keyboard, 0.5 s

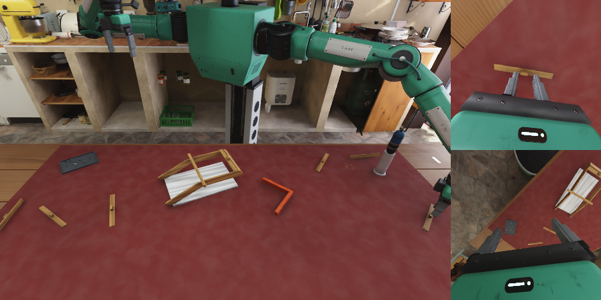R -384 236 933, 0 100 0, 85 0 -52, 110. L 739 652 537, 0 100 0, -70 0 -72, 32. Base. Camera 700, 0 60 80, 100 -1 0

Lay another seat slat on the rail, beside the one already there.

L> f28 w4 q1 x10
